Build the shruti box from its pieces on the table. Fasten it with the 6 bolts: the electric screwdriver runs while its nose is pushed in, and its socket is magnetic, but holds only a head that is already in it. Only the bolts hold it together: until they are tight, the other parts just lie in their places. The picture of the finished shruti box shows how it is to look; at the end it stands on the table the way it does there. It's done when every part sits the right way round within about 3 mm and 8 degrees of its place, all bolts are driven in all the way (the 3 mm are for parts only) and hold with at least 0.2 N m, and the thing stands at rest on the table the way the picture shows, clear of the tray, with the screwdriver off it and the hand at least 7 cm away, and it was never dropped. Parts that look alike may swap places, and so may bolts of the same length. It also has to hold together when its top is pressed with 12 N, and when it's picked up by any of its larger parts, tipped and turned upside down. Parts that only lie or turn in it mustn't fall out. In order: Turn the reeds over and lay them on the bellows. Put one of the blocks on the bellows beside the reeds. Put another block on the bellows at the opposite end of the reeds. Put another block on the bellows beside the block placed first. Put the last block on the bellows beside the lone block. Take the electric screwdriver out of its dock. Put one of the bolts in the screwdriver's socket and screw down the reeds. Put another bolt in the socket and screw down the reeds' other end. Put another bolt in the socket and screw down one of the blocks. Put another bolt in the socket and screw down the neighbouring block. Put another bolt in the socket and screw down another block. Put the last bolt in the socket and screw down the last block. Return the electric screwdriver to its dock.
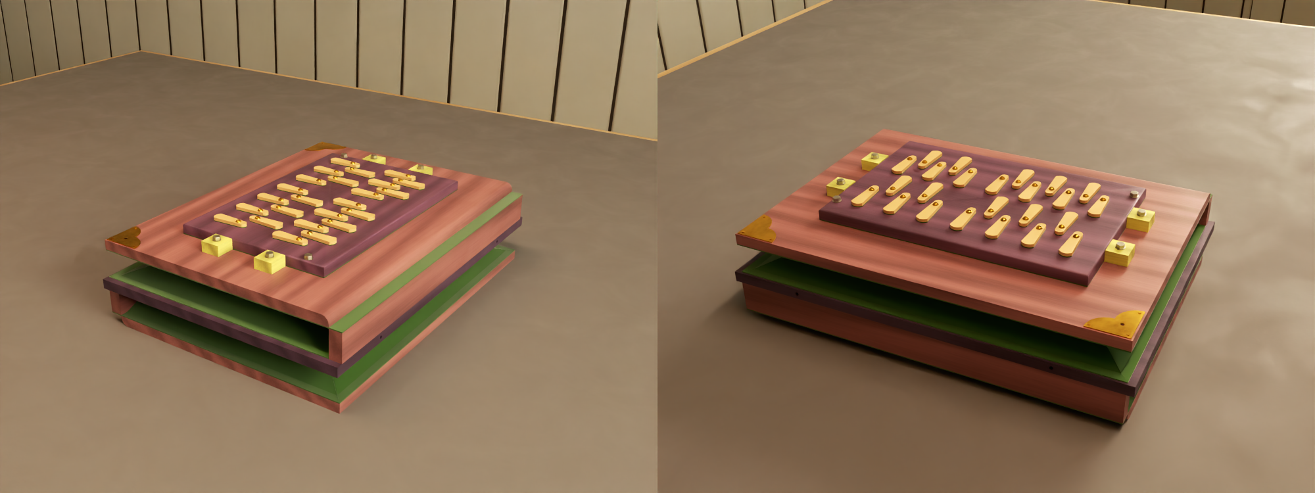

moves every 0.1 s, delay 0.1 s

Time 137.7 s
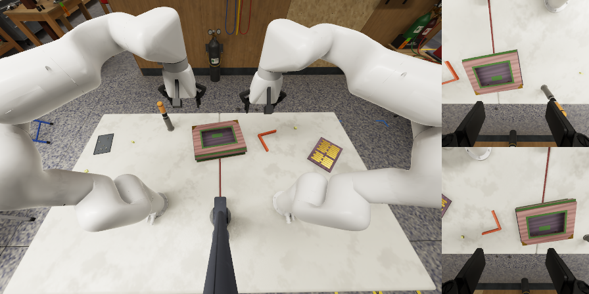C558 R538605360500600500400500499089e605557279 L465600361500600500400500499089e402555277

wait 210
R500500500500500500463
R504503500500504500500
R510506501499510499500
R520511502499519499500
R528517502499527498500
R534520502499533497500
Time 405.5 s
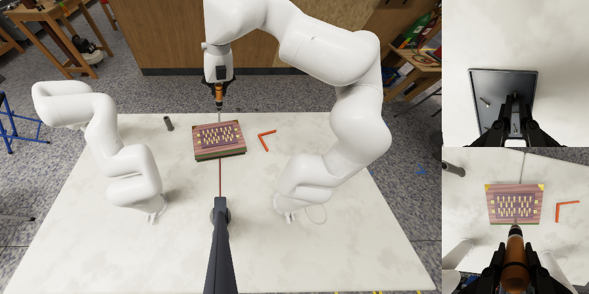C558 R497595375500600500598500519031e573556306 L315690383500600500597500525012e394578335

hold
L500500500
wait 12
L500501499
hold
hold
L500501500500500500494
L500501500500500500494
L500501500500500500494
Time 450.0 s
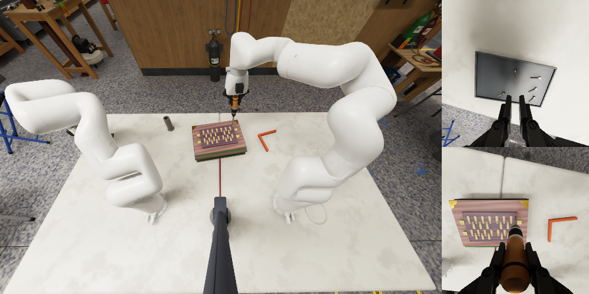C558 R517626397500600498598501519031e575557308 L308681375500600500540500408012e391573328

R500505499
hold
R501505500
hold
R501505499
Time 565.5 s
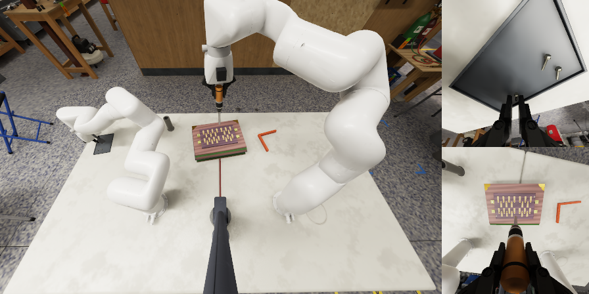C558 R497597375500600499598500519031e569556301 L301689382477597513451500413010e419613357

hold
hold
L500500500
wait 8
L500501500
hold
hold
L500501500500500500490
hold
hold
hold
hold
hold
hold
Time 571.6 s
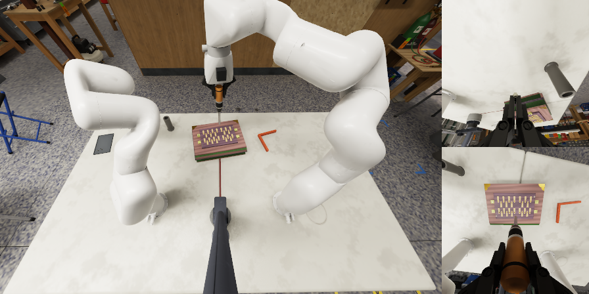C558 R497597375500600499598500519031e569556301 L392655380544590493532492594002e439565317

L537497498515531488500
L538497499516531488500
L536498500517529488500e486492487
L537499500517528488500
L537499500518527487500
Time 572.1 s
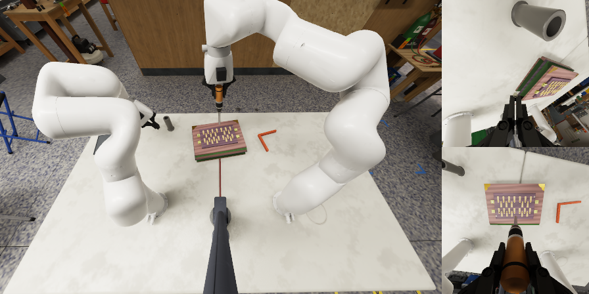C558 R497597375500600499598501519031e569556301 L412654380557581489572457554002e432559307

L537499499519527487500
L536499499520526487500
L536499500521525487500
L537501499522525487500
L537501499523524486500e504501502
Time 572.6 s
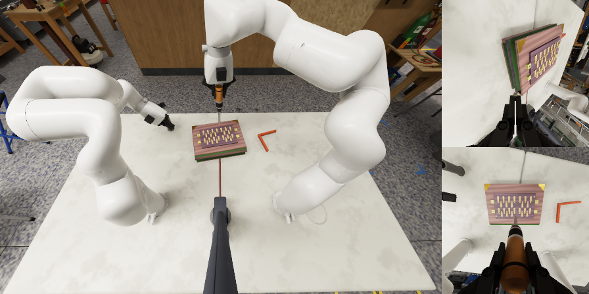C558 R497597375500600499598501519031e569556301 L433654379569571484571430495002e425556303

L538501499524524485500
L537501499524523486500
L535501500524521486500
L537501500525520485500
L537501499526519484500
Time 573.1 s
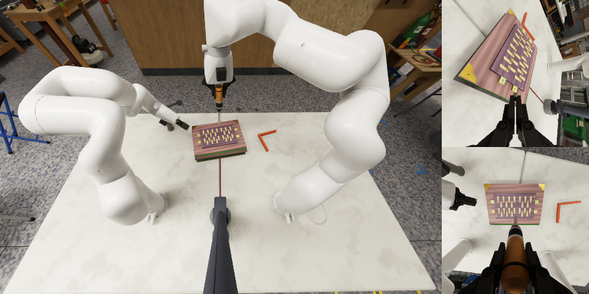C558 R497597375500600499598500519031e569556301 L453654379578559481536432437002e428557306

R498499500 L537501499527519484500
R492498502 L536502499527518485500e514506508
R485498503 L536502500528517485500
R480498505 L535502499526515485500
R480499506 L529501500523512487500
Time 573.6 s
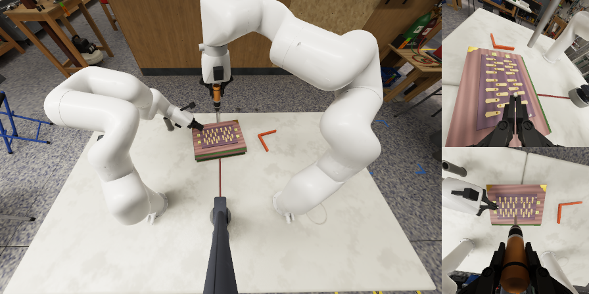C558 R494596376500600499598500519031e567557304 L473655379586546478492469405002e434560310

R486500504 L521500500518509490500
R492502502 L514500500512505493500
R497501501 L506500500505502496500
R499502500 L502501499501501499500
hold
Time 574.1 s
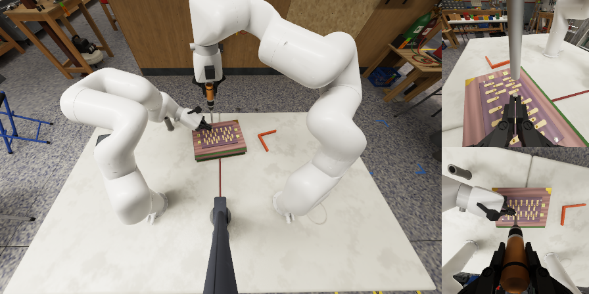C558 R487597378500600499598500519031e562559309 L484655378590538477475499403002e437562312

hold
hold
R500500500
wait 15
R500500500
R500505500
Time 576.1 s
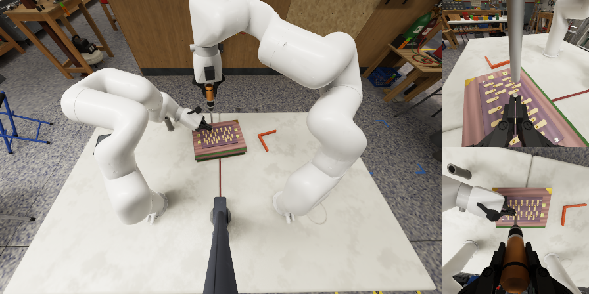C558 R487597378500600499598501519031e563559309 L484655378590538477475499403002e437562312

R500511500
R500514500
R500512500
R500508500
R500505500 L500499500
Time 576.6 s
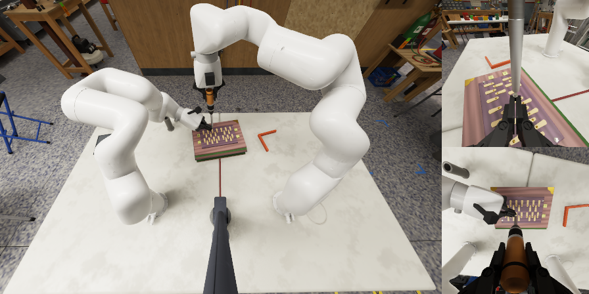C558 R487603378500600499598500519031e564558307 L484655378590538477475499403002e437562312

R500503500
R500502500
hold
hold
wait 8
R500500500500502500500
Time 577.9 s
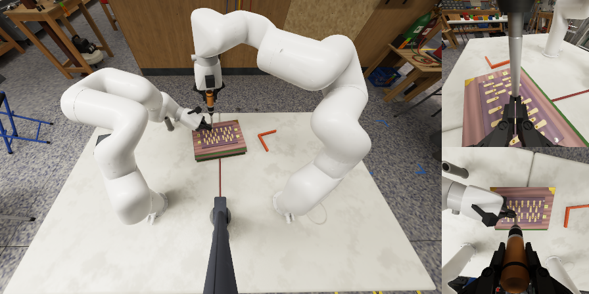C558 R487605378500600499598501519031e564558307 L484655378590538477475499403002e437562312

R501500500500507500500
R501500500500517500500
R501500500500529500500
R500500500500537500500
R501500500500541500500
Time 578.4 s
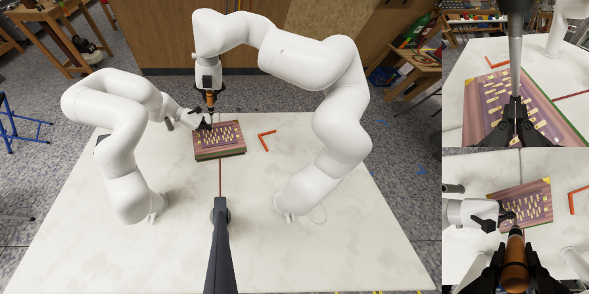C558 R487605378499600499599501486031e564558306 L484655378590538477475499403002e437562312

R500499499500543500500
R500499499500543500500
R500498500500543500500
R500499499500542500500
R500499499500534500500
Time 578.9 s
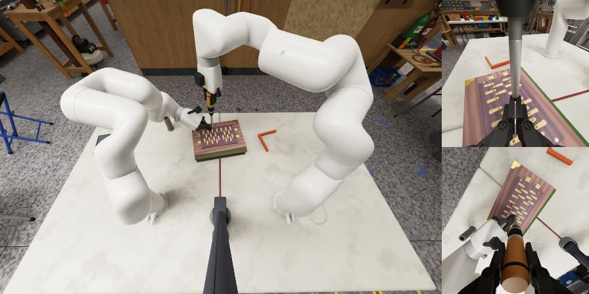C558 R488605378499600500559501419031e564557305 L484655379590538477475500403002e437562312

R500499500500516500500
hold
hold
R500499500
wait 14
L500501500500500500514
